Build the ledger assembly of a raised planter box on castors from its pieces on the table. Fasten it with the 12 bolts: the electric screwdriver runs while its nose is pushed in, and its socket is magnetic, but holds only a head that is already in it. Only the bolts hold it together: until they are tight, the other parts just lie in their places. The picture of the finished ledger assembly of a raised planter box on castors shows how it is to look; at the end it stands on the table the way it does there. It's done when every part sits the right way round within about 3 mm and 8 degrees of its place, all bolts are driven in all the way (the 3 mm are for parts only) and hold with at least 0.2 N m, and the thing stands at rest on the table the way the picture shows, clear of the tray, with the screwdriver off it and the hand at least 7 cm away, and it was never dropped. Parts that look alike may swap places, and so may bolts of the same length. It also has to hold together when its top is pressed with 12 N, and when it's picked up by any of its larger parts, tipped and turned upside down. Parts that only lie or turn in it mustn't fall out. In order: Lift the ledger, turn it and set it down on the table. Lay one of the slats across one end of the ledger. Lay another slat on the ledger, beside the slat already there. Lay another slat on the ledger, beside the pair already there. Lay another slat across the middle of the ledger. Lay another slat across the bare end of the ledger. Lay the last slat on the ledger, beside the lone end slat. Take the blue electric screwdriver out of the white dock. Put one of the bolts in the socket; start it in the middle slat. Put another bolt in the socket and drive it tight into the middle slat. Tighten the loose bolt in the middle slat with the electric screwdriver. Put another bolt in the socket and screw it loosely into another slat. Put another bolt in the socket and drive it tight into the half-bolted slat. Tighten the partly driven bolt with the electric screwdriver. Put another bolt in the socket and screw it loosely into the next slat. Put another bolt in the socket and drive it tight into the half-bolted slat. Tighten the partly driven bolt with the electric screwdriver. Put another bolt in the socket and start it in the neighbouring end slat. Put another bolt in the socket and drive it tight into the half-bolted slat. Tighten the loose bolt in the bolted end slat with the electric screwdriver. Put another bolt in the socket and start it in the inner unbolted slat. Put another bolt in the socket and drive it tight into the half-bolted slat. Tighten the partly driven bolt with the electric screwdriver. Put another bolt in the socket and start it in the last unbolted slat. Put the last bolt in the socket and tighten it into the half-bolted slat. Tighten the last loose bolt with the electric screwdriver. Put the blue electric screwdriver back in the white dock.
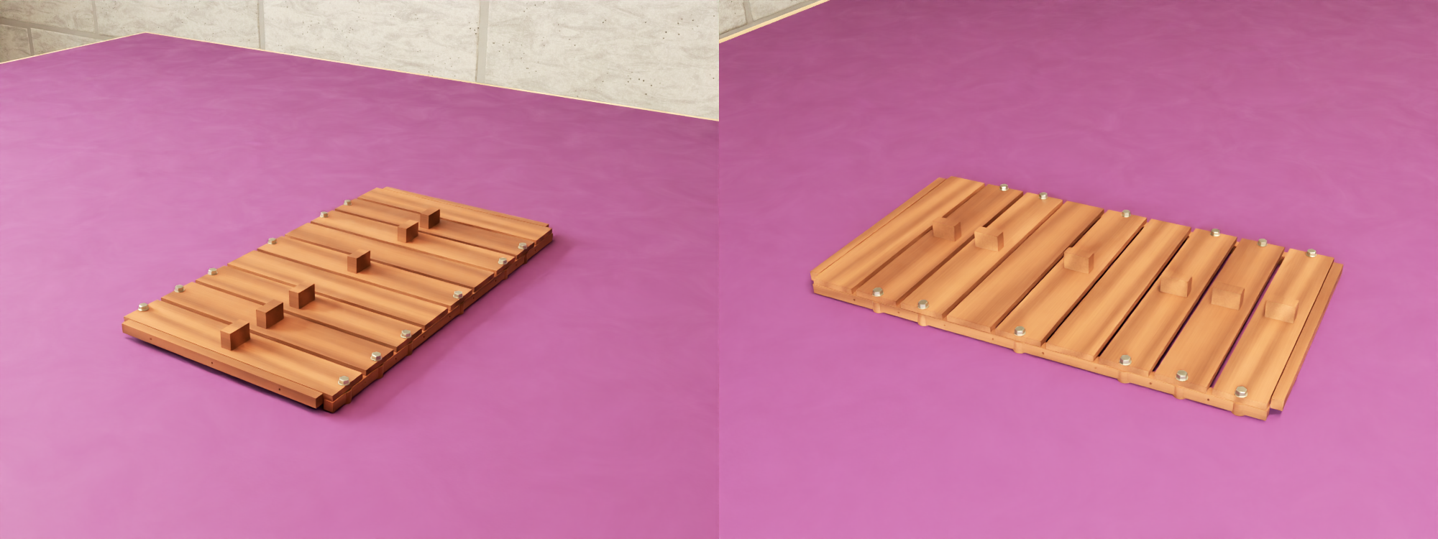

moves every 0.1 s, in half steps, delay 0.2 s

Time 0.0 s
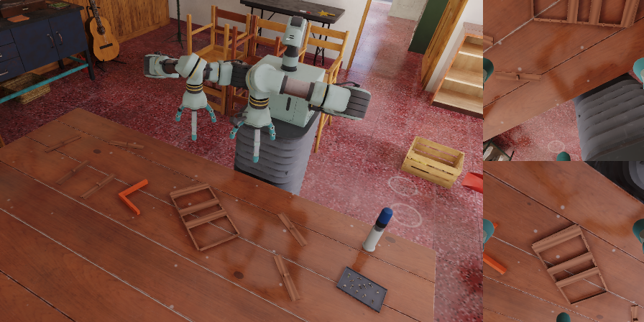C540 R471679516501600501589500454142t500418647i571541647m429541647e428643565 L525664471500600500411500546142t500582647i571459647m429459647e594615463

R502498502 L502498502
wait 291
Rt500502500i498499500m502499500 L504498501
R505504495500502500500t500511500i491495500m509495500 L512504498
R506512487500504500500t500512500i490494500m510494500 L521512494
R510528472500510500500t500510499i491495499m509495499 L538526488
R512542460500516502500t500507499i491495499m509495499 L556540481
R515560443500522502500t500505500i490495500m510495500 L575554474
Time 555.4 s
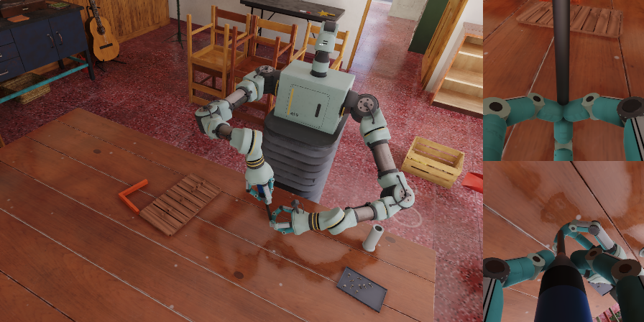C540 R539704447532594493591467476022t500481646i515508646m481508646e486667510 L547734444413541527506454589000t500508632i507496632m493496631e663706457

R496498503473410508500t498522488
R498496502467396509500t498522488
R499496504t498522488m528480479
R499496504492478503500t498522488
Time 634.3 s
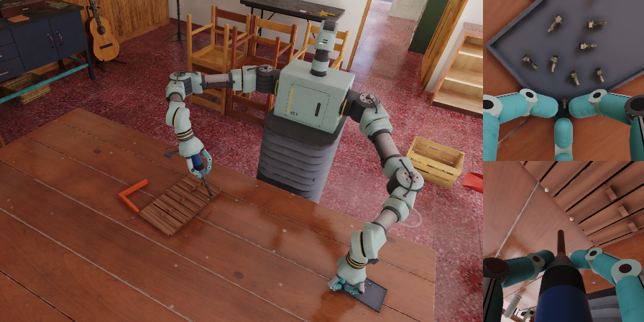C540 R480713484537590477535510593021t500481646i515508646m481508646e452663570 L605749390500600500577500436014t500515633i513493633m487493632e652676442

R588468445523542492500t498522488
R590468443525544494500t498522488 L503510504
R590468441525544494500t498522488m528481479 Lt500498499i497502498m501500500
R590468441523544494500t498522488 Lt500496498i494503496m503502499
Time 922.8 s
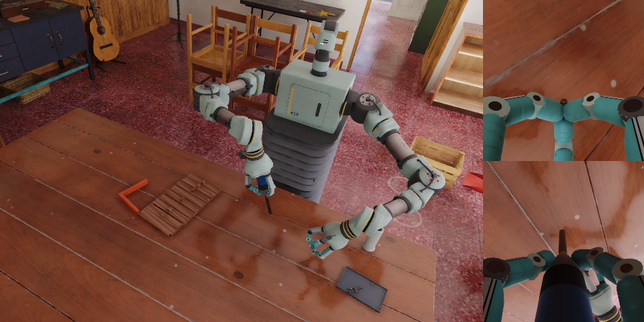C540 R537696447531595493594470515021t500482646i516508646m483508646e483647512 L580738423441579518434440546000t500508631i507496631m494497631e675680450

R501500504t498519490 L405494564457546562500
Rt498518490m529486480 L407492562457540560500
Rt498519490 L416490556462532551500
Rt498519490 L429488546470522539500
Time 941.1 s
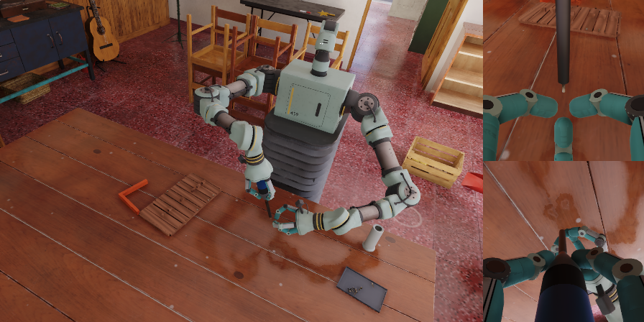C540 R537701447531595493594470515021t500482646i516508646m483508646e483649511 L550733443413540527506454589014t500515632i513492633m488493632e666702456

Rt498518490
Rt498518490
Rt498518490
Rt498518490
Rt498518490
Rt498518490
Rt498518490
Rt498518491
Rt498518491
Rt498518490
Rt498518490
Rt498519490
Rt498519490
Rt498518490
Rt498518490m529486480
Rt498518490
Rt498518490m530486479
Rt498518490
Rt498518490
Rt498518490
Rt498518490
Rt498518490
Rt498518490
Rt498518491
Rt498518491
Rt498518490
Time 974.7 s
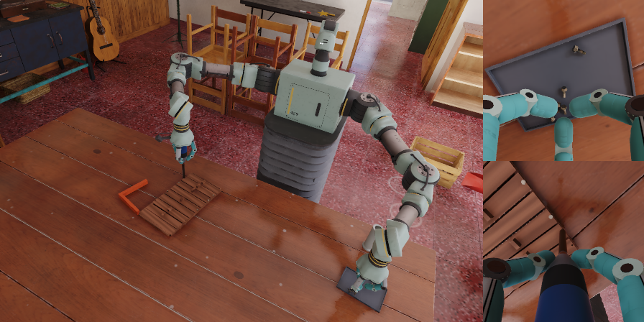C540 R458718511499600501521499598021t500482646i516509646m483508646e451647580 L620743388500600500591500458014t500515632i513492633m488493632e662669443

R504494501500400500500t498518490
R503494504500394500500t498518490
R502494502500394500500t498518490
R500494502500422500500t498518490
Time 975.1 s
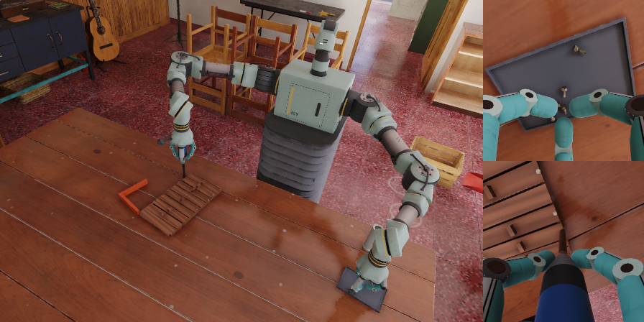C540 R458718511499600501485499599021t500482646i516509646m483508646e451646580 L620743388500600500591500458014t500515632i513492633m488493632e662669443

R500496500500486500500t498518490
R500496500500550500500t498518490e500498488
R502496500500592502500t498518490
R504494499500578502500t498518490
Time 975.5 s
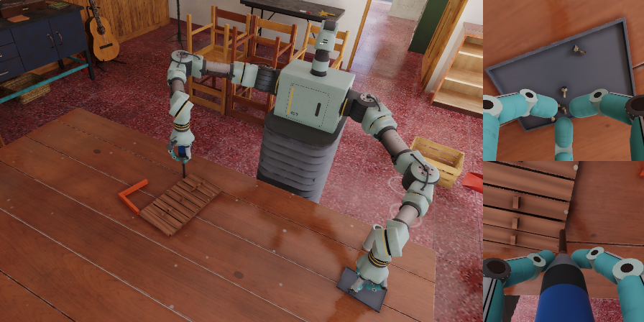C540 R458718511499600500442499581021t500482646i516509646m483508646e452645580 L620743388500600500591500458014t500515632i513492633m488493632e662669443

R504496501500516502500t498518490
R503496504500462500500t498518490
R501496504500452500500t498518490
R501494504500486500500t498518490
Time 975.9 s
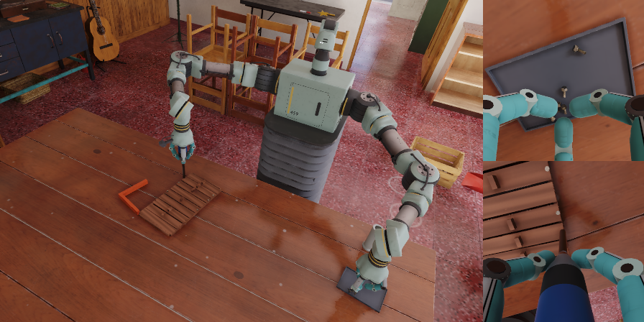C540 R458718510499600501479499598021t500482646i516509646m483508646e451645579 L620743388500600500591500458014t500515632i513492633m488493632e662669443

R500496502500538500500t498518490
R500496500500578500500t498518490
R500496500500600500500t498518490
R500496502500592500500t498518490
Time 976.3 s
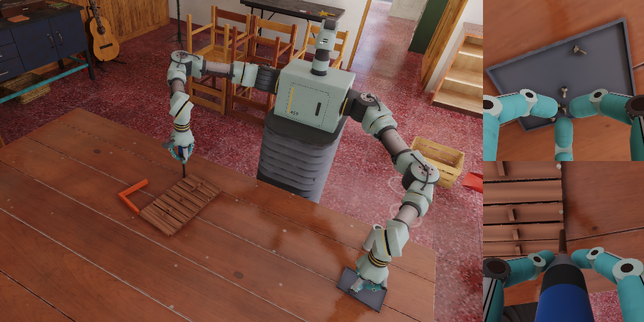C540 R458718511499600501466499594021t500482646i516509646m483508646e451645580 L620743388500600500591500458014t500515632i513492633m488493632e662669443

R500496502500560502500t498518490
Rt498518490
Rt498518490
R502496502498500500500t498518490m529486480
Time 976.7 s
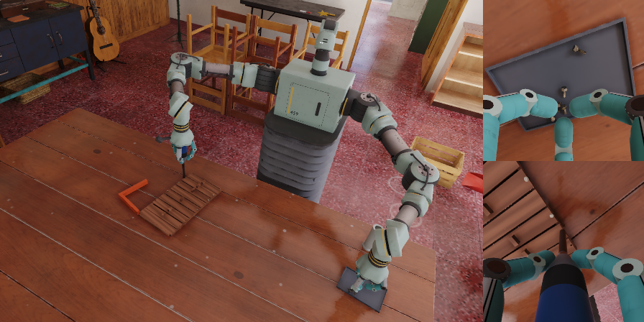C540 R458718511500600502518498598021t500482646i516509646m483508646e451647579 L620743388500600500591500458014t500515632i513492633m488493632e662669443

Rt498518490
Rt498518490m530486479
Rt498518490
Rt498518490
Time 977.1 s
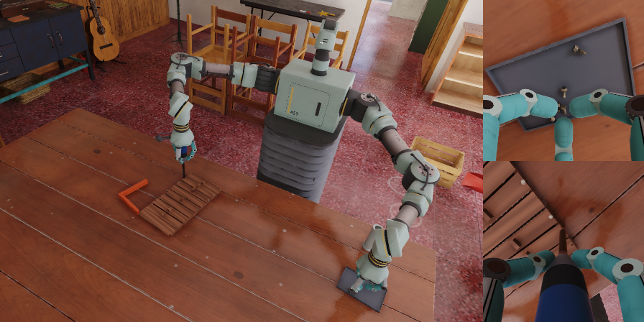C540 R458718511499600501521499598021t500482646i516509646m483508646e451647580 L620743388500600500591500458014t500515632i513492633m488493632e662669443

Rt498518490
Rt498518490
Rt498518490
Rt498518490
Rt498518490
Rt498518490
Rt498518490
Rt498518490
Rt498518490
Rt498518490
Rt498518490
Rt498518490
Rt498518490
Rt498518490
Rt498518490
Rt498518490
Rt498518490
Rt498518490
Rt498518490
Rt498518490
Rt498518490
Rt498518490
Rt498518490
Rt498518490
Rt498518490
Rt498518490
Rt498518490
Rt498518490
Rt498518490
Rt498518490
Rt498518490
Rt498518490
Rt498518490
Rt498518490
Rt498518490
Rt498518490
Rt498518490
Rt498518490
Rt498518490
Rt498518490
Rt498518490
Rt498518490
Rt498518490
Rt498518490
Rt498518490
Rt498518490
Rt498518490
Rt498518490
Rt498518490
Rt498518490
Rt498518490
Rt498518490
Rt498518490
Rt498518490
Rt498518490
Rt498518490
Rt498518490
Rt498518490
Rt498518490
Rt498518490
Rt498518490
Rt498518490
Rt498518490
Rt498518490
R502498502t498518490
R502504502t498518490
R502506502t498518490
R502508502t498517491i473488482
R500508502t498517491
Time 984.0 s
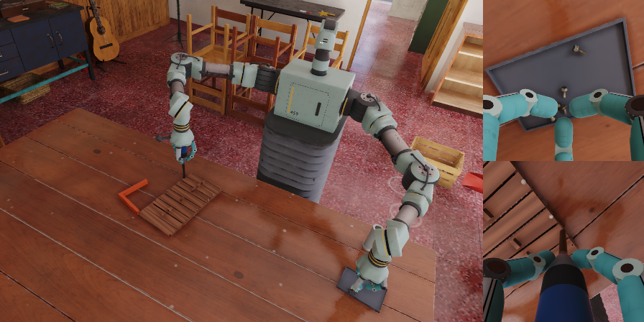C540 R458718511499600501521499598021t500482646i516509646m483508646e451647580 L620743388500600500591500458014t500515632i513492633m488493632e662669443

Rt498517491
Rt498517491
Rt498517490
Rt498517490
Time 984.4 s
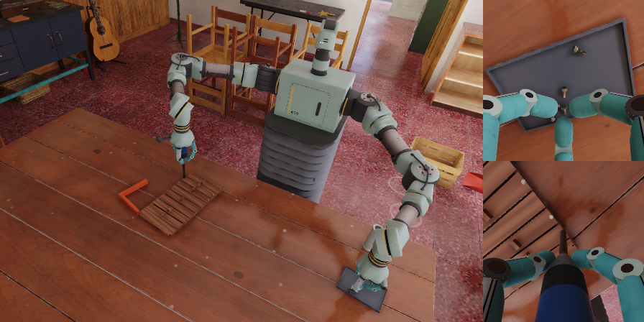C540 R458719510499600501521499598021t500482646i516509646m483509646e451648579 L620743388500600500591500458014t500515632i513492633m488493632e662669443

R501506504t498517491
Rt498517491
Rt498517491
R501506504t498517491
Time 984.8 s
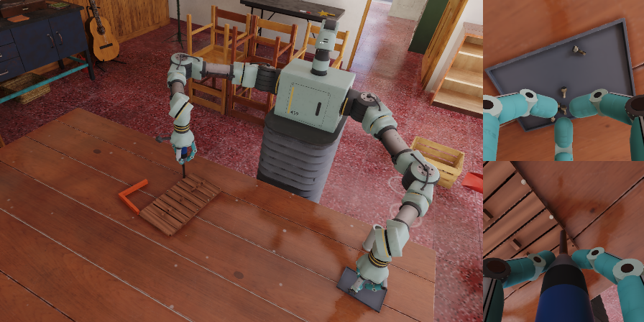C540 R458719510499600501521499598021t500482645i516509646m483509646e451648579 L620743388500600500591500458014t500515632i513492633m488493632e662669443

Rt498517491
Rt498517491
R501506504t498517491
Rt498517491
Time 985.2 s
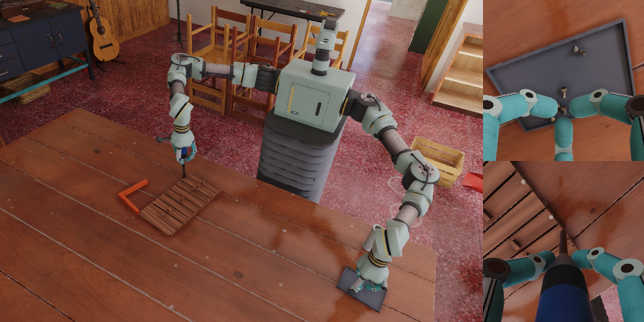C540 R458719510499600501521499598021t500482645i516509646m483509646e451648579 L620743388500600500591500458014t500515632i513492633m488493632e662669443

R501508504t498517491
Rt498517491
Rt498517491
Rt498517491
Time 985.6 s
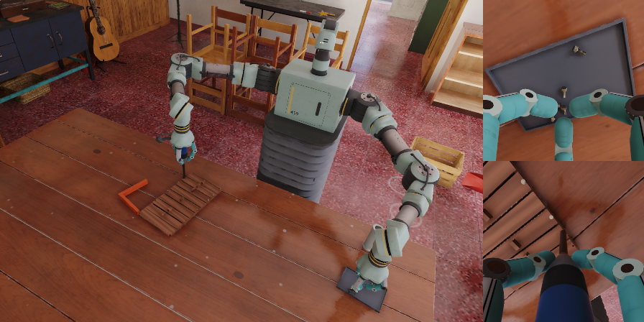C540 R458720510499600501521499598021t500482645i516509646m483509646e451648579 L620743388500600500591500458014t500515632i513492633m488493632e662669443

Rt498517491
Rt498517491
Rt498517491
Rt498517491
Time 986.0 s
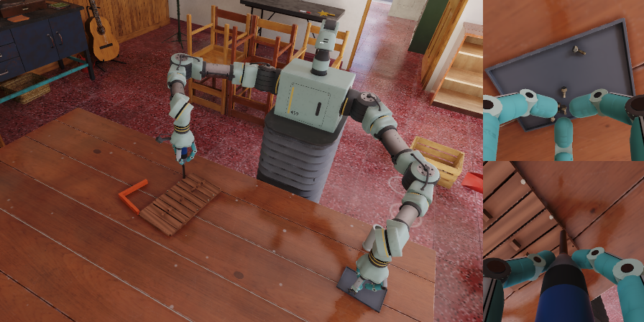C540 R458720510499600501521499598021t500482645i516509646m483509646e451648579 L620743388500600500591500458014t500515632i513492633m488493632e662669443

R501506504t498517491
Rt498517491
Rt498517491m530485479
R500506502t498517491
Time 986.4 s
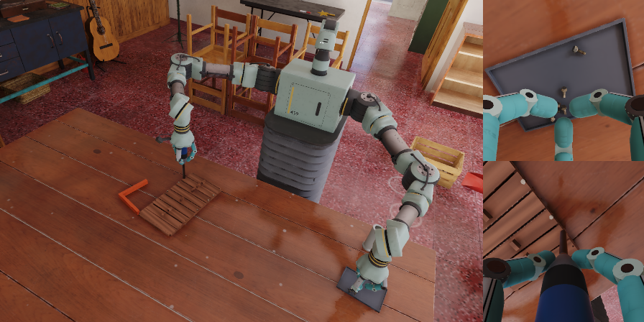C540 R458720510499600501521499598021t500482645i516509646m483509646e451648579 L620743388500600500591500458014t500515632i513492633m488493632e662669443

Rt498517491
R501508504t498517491
Rt498517491i473487481
Rt498517491
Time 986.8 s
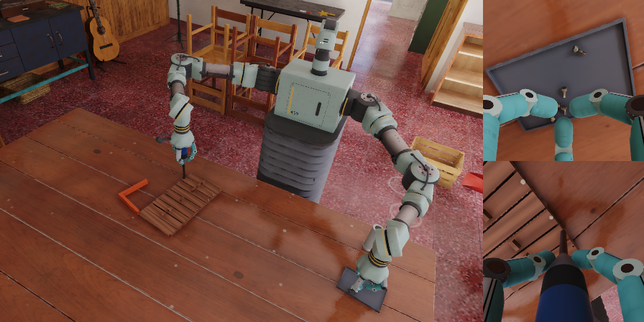C540 R458720510499600501521499598021t500482645i516509646m483509646e451648579 L620743388500600500591500458014t500515632i513492633m488493632e662669443

Rt498517491
R500506502t498517491
Rt498517491
Rt498517491
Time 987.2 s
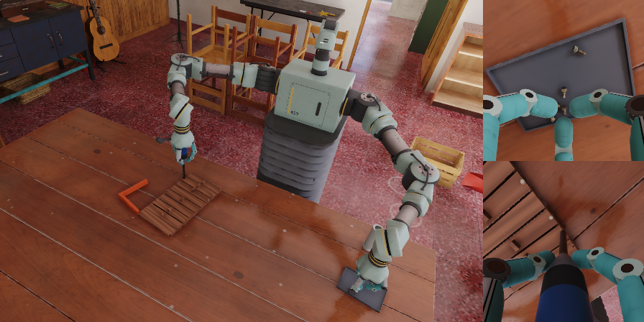C540 R458720510499600501521499598021t500482645i516509646m483509646e451648579 L620743388500600500591500458014t500515632i513492633m488493632e662669443

R501506504t498517491
Rt498517491
Rt498517491
Rt498517491i470491482m528481478
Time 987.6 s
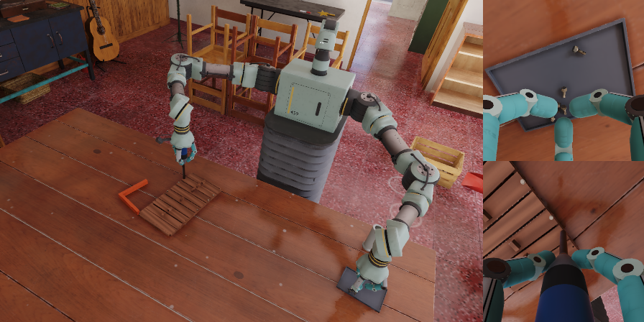C540 R458720510499600501521499598021t500482645i516509646m483509646e451648579 L620743388500600500591500458014t500515632i513492633m488493632e662669443

Rt498517491m526482479
R499504504t498517491m526483480
R499500504t498517491
R499498504t498517491m526483480
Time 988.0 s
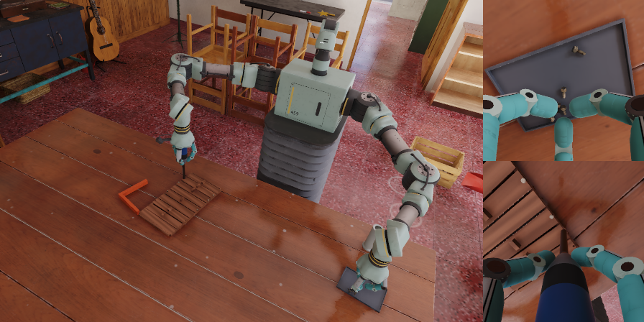C540 R458720510499600501521499598021t500482646i518507646m485510646e451648579 L620743388500600500591500458014t500515632i513492633m488493632e662669443

R499496504t498517491i470491482
R499496504t498517491m526482480
Rt498517491
Rt498518491m525482481
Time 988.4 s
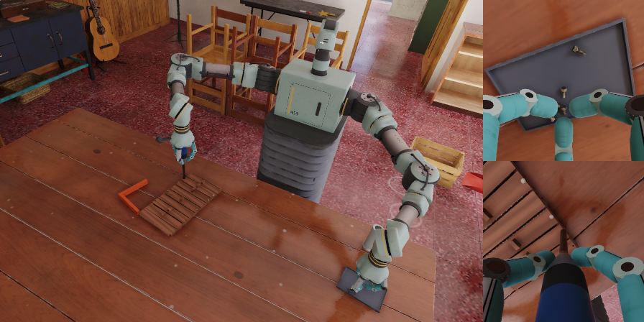C540 R458720510500600501521499598021t500482646i518507646m485510646e451648580 L620743388500600500591500458014t500515632i513492633m488493632e662669443

Rt498518491
Rt498518491i470492482m526482480
Rt498518490m527482479
Rt498518491m526482480
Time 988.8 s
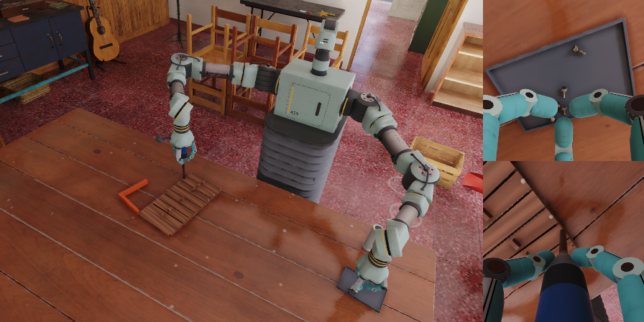C540 R458719511500600501521499598021t500482646i517508646m484509646e451648580 L620743388500600500591500458014t500515632i513492633m488493632e662669443

Rt498518490
Rt498518490
Rt498518491
Rt498518491
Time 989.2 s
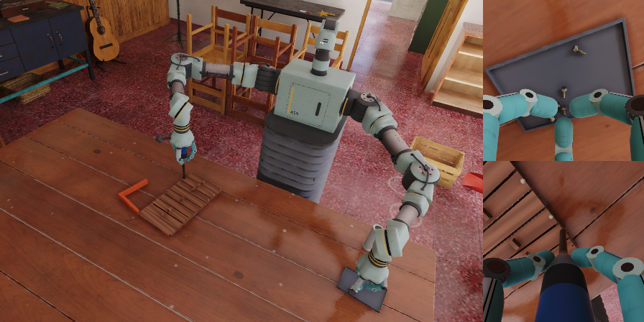C540 R458719511500600501521499598021t500482646i517508646m484509646e451648580 L620743388500600500591500458014t500515632i513492633m488493632e662669443

Rt498518491
Rt498518491m525482480
Rt498518490i470492482
Rt498518491m526482480
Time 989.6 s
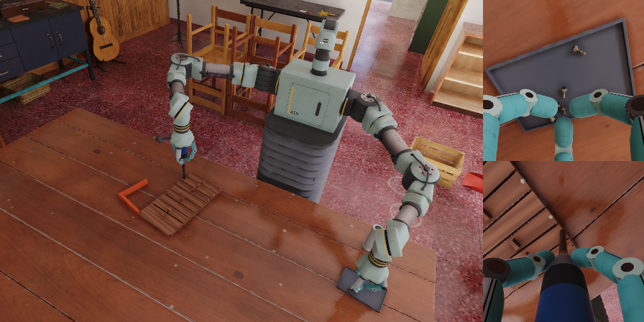C540 R458719511500600501521499598021t500482646i517508646m484509646e451648580 L620743388500600500591500458014t500515632i513492633m488493632e662669443

Rt498518490m526481479
Rt498518491
Rt498518491i471493482m526482480
Rt498518490
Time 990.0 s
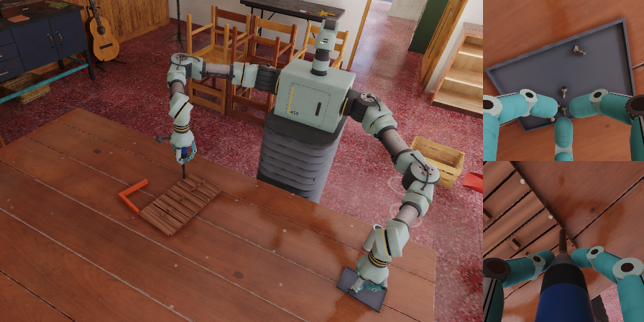C540 R458719511499600501521499598021t500482646i517508646m484509646e451648580 L620743388500600500591500458014t500515632i513492633m488493632e662669443

Rt498518490
Rt498518490
Rt498518491
Rt499518491
